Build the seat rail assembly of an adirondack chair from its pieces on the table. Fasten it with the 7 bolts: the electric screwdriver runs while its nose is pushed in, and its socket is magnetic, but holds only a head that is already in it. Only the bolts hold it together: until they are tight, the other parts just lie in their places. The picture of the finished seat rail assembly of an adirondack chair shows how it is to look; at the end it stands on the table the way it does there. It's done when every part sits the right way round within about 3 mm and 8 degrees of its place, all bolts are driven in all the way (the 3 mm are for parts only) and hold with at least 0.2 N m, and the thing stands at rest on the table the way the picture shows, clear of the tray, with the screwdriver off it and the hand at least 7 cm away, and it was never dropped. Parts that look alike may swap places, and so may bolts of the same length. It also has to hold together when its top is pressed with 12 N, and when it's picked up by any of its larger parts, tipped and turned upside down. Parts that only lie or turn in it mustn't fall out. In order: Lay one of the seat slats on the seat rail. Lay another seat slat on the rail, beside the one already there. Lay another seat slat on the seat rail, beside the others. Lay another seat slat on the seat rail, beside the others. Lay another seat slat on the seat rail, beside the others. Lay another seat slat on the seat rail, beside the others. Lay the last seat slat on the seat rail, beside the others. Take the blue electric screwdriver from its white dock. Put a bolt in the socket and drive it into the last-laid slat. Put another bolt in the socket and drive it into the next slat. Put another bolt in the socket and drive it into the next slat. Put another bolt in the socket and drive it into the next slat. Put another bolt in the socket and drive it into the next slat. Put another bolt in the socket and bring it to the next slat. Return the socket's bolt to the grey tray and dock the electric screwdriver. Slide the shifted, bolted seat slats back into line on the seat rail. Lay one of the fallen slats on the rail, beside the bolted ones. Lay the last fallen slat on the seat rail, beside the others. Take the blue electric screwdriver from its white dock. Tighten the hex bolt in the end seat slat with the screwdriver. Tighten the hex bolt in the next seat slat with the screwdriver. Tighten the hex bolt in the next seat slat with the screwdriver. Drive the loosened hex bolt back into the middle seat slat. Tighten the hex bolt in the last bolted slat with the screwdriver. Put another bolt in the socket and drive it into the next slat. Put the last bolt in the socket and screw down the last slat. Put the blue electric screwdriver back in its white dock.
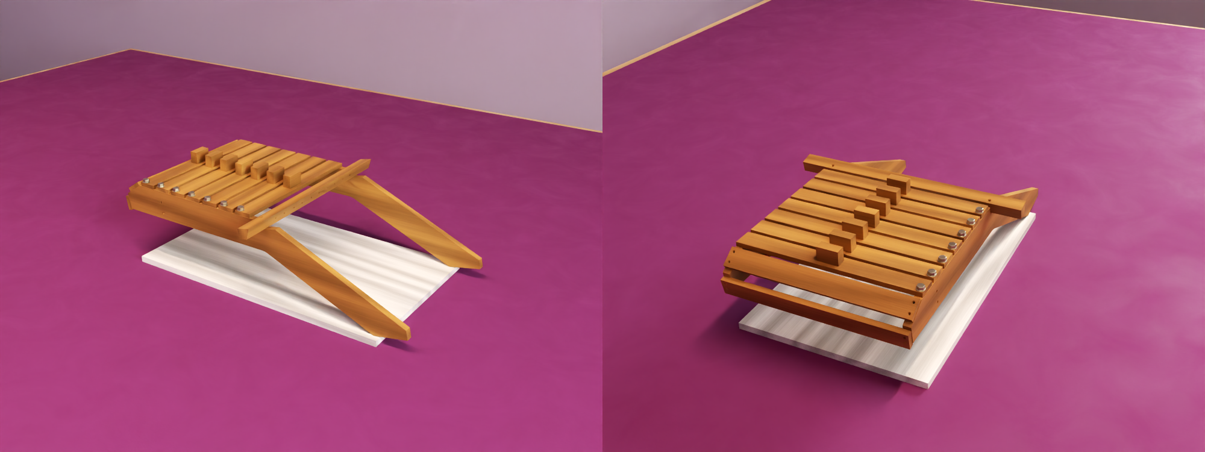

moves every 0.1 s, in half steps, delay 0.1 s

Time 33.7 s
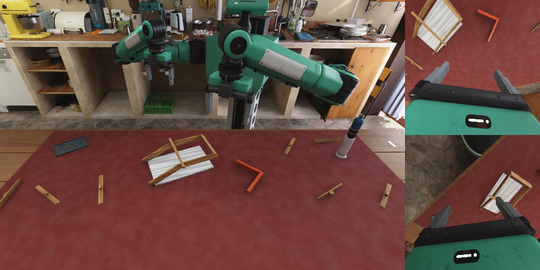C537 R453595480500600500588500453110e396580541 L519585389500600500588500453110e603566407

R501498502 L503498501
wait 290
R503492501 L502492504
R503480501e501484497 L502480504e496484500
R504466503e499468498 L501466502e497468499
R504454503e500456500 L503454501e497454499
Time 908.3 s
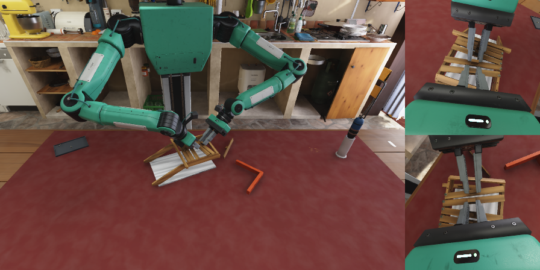C537 R494651435545581538565499424016e379602436 L500650439435560453441500581017e612591511

hold
hold
hold
hold
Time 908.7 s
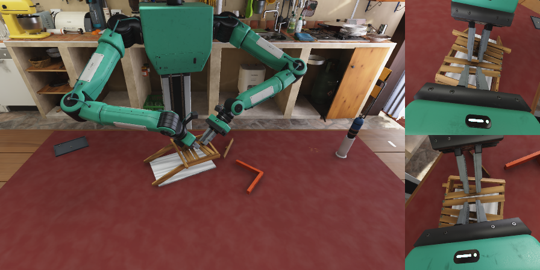C537 R494651435545581538565499424016e379602436 L500650439435560453441500581017e612591511

hold
hold
hold
hold
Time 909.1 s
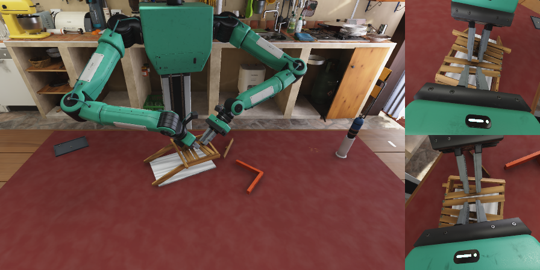C537 R494651435545581538565499424016e379601436 L500650439435560453441500581017e612591511

hold
hold
hold
hold
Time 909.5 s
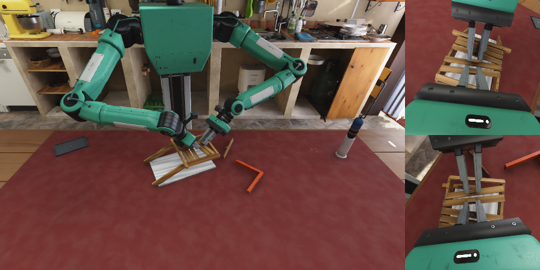C537 R494651435545581538565499424016e379601436 L500650439435560453441500581017e612591511

hold
hold
hold
hold
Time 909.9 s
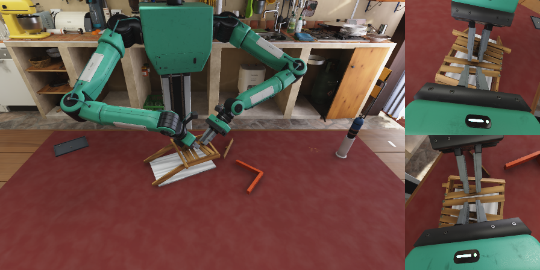C537 R494651435545581538565499424016e379601436 L500650439435560453441500581017e612591511

hold
hold
hold
hold
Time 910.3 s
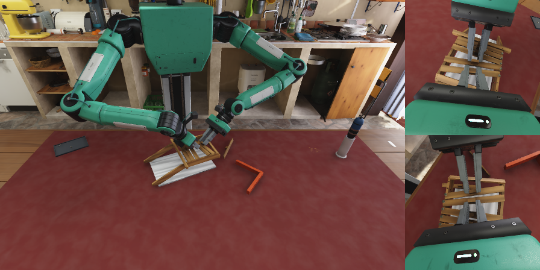C537 R494651435545581538565499424016e379601436 L500650439435560453441500581017e612591511

R495498494
R493498495501502502500 L503510505
R492498493
R492498493500504500500 L501512506
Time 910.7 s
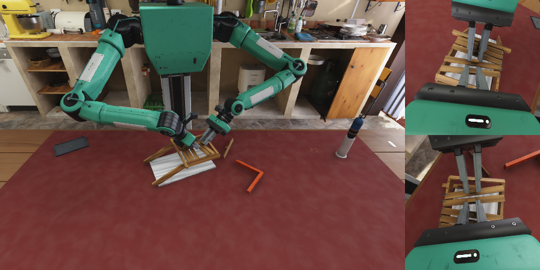C537 R494651435545581538564500424016e378601436 L500650439435560453441500581017e612591511

R492498493 L500514504
R492500493498502501500
R491500491499502503500 L498516505
R491500491499504503500 L497516504
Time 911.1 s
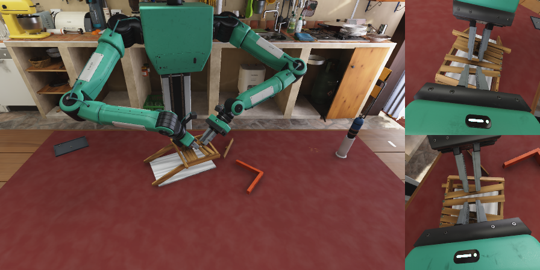C537 R493651434546581537563500422016e378601437 L500650439435560453441500581017e612591511

R490502489 L497518504
hold
R491500491500502500500
hold
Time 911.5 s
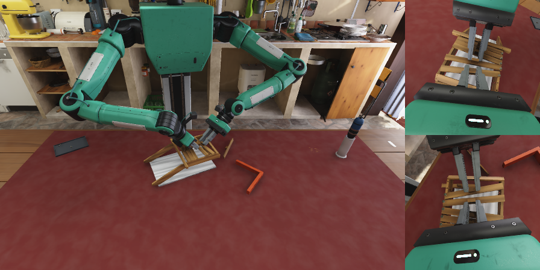C537 R493651434546581537562500422016e377601437 L500650439435559453442500581017e612591511

hold
hold
hold
hold
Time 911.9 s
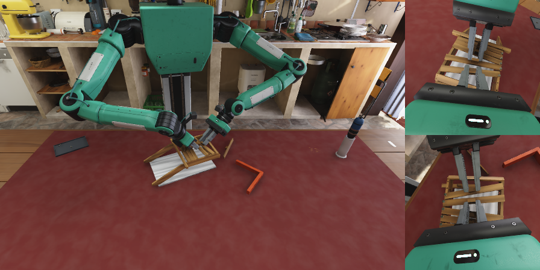C537 R493651434547580537562500422016e377602437 L500650439435559453442500581017e612591511

hold
hold
hold
hold
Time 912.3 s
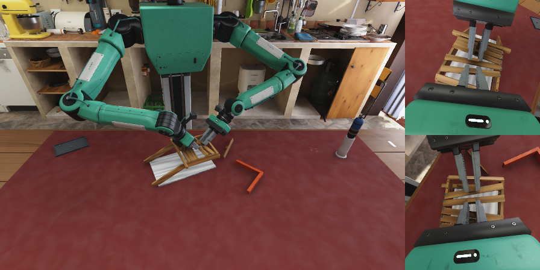C537 R493651434547580537562500422016e377602437 L500650438435559453442500581017e612591511

hold
hold
hold
hold
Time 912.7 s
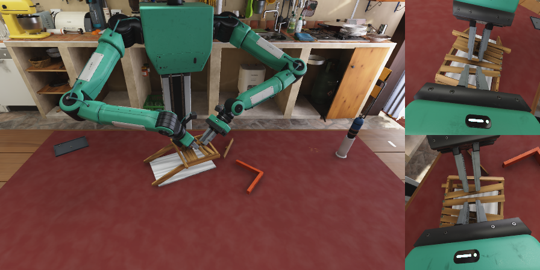C537 R493651434547580537562500422016e377602437 L500650438435559453442500581017e612591511

hold
hold
hold
hold
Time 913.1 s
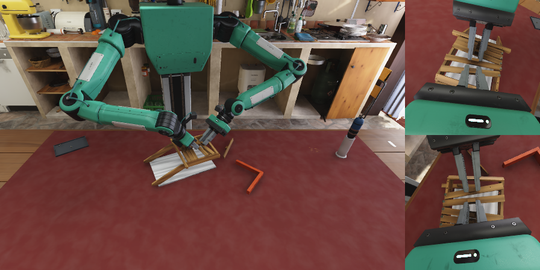C537 R493651434547580537562500422016e377602437 L500650438435559453442500581017e612591511

hold
hold
hold
hold
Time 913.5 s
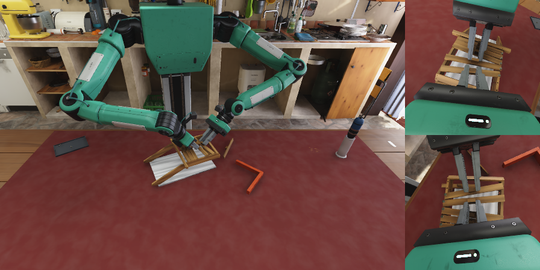C537 R493651434547580537562500422016e377602437 L500650438435559453442500581017e612591511

hold
hold
hold
hold
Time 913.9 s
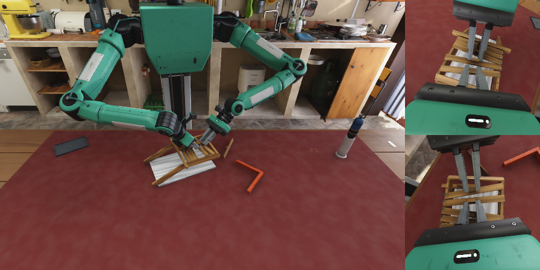C537 R493651434547580537562500422016e377602437 L500650438435559453442500581017e612591511

hold
hold
hold
hold
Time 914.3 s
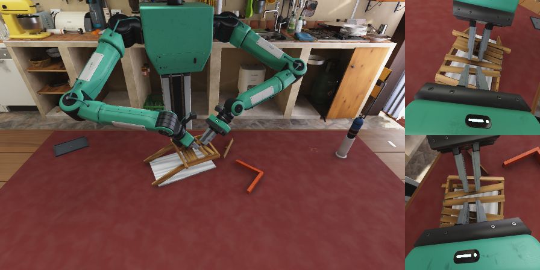C537 R493651434547580537562500422016e377602437 L500650438435559453442500581017e612591510

hold
hold
hold
hold
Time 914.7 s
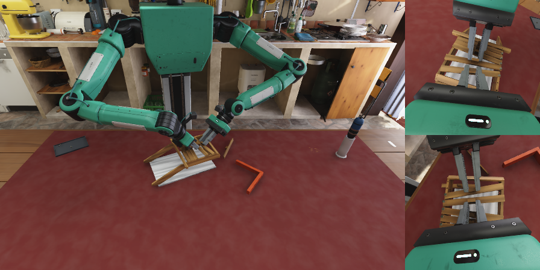C537 R493651434547580537562500422016e377602437 L500650438435559453442500581017e612591510

hold
hold
hold
hold
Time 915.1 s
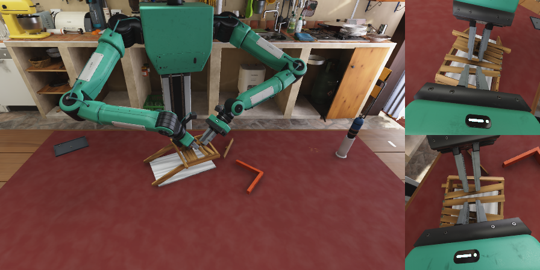C537 R493651434547580537562500422016e377602437 L500650438435559453442500581017e612591510

hold
hold
hold
hold
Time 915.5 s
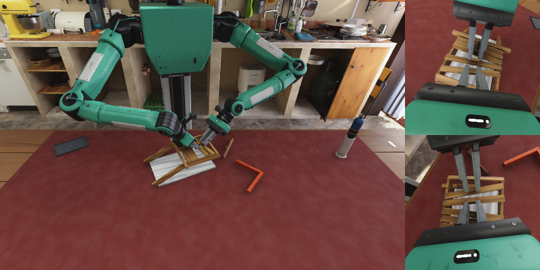C537 R493651434547580537562500422016e377602437 L500650438435559453442500581017e612591510

hold
hold
hold
hold
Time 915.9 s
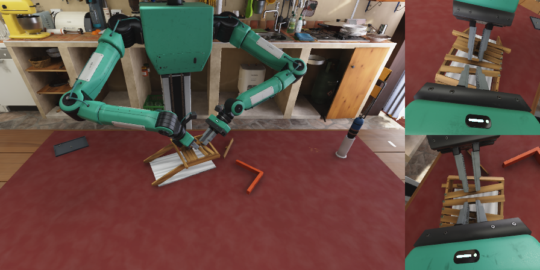C537 R493651434547580537562500422016e377602437 L500650438435559453442500581017e612591510

hold
hold
hold
hold
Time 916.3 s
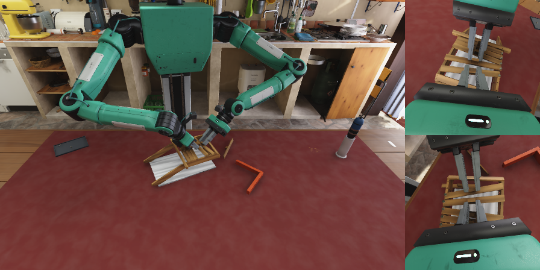C537 R493651434547580537562500422016e377602437 L500650438435559453442500581017e612591510

hold
hold
hold
hold
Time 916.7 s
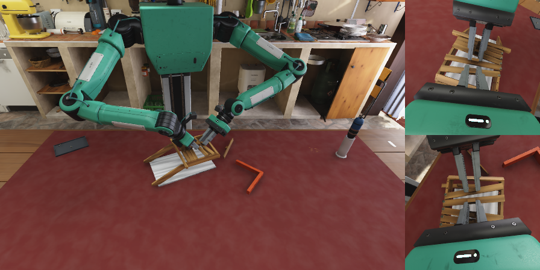C537 R493651434547580537562500422016e377602437 L500650438435559453442500581017e612591510

hold
hold
hold
hold
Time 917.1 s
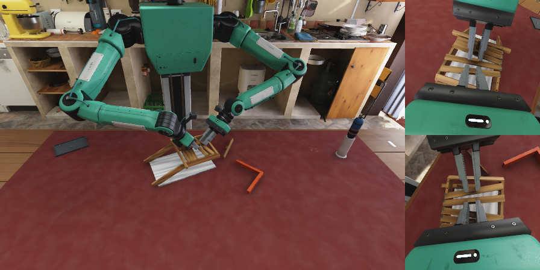C537 R493651434547580537562500422016e377602437 L500650438435559453442500581017e612591510

hold
hold
hold
hold
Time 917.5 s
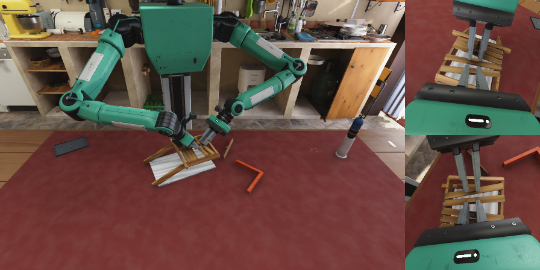C537 R493651434547580537562500422016e377602437 L500650438435559453442500581017e612591510

hold
hold
hold
hold
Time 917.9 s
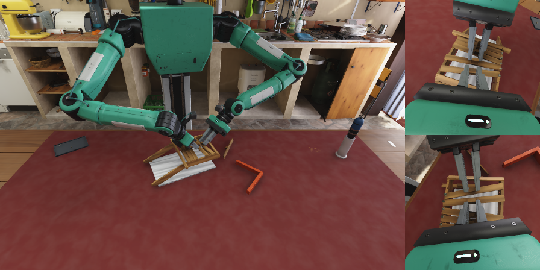C537 R493651434547580537562500422016e377602437 L500650438435559453442500581017e612591510

hold
hold
hold
hold
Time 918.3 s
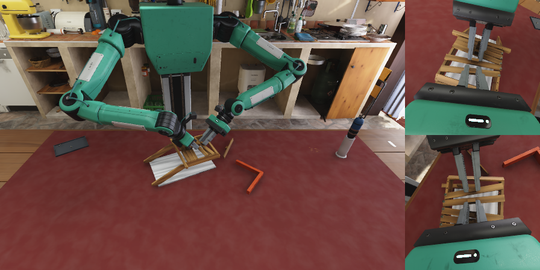C537 R493651434547580537562500422016e377602437 L500650438435559453442500581017e612591510

hold
hold
hold
hold
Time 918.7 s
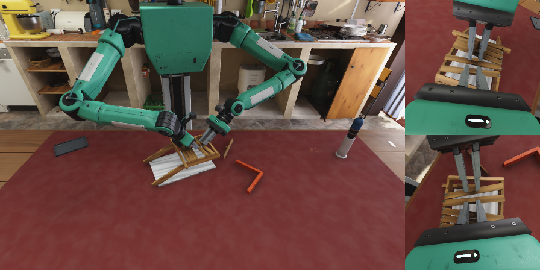C537 R493651434547580537562500422016e377602437 L500650438435559453442500581017e612591510

hold
hold
hold
hold
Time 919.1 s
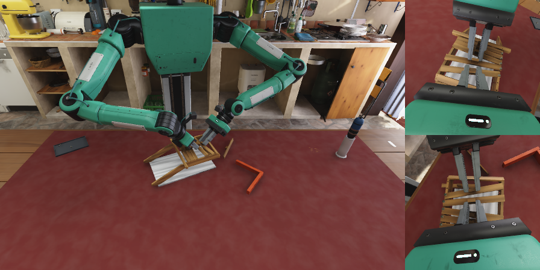C537 R493651434547580537562500422016e377602437 L500650438435559453442500581017e612591510

hold
hold
hold
hold
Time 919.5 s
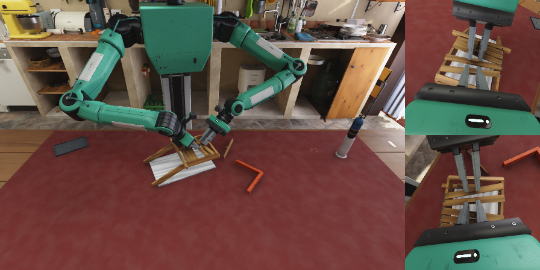C537 R493651434547580537562500422016e377602437 L500650438435559453442500581017e612591510

hold
hold
hold
hold
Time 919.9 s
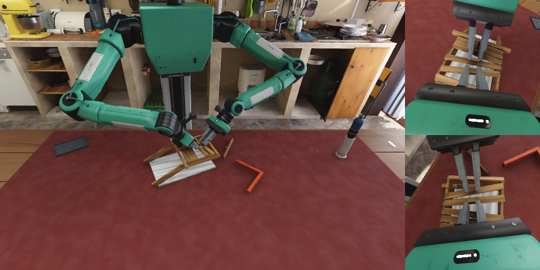C537 R493651434547580537562500422016e377602437 L500650438435559453442500581017e612591510

hold
hold
hold
hold
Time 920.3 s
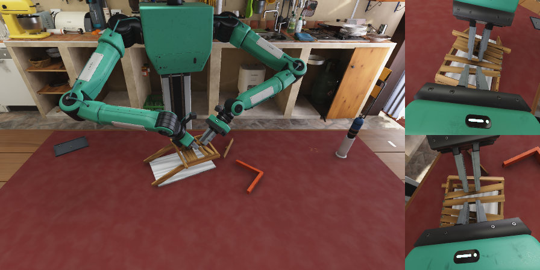C537 R493651434547580537562500422016e377602437 L500650438435559453442500581017e612591510

hold
hold
hold
hold
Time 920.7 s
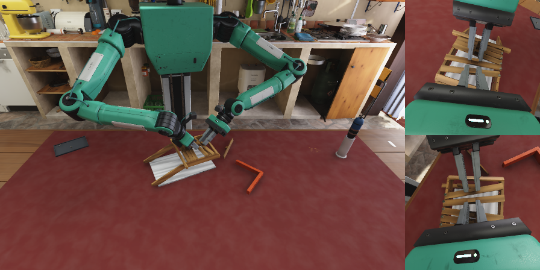C537 R493651434547580537562500422016e377602437 L500650438435559453442500581017e612591510

hold
hold
hold
hold
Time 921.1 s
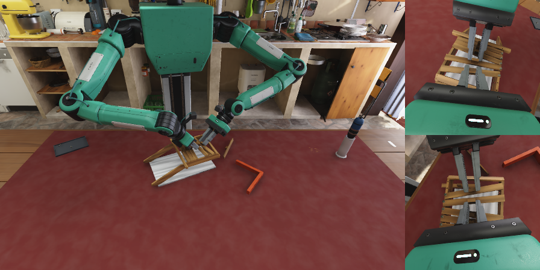C537 R493651434547580537562500421016e377602437 L500650438435559453442500581017e612591510

hold
hold
hold
hold
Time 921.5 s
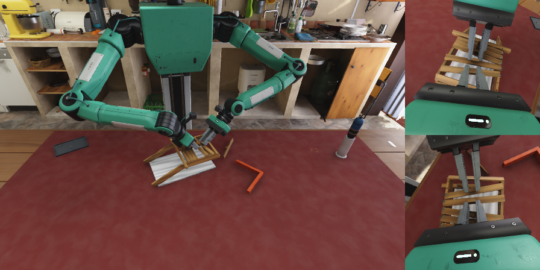C537 R493651434547580537562500421016e377602437 L500650438435559453442500581017e612591510

hold
hold
hold
hold
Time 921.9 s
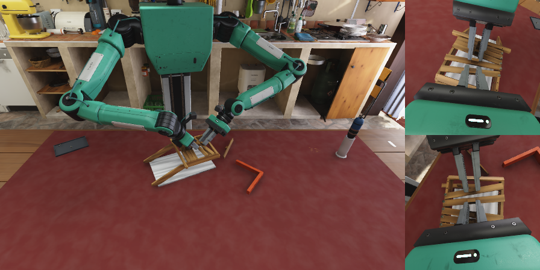C537 R493651434547580537562500421016e377602437 L500650438435559453442500581017e612591510

hold
hold
hold
hold
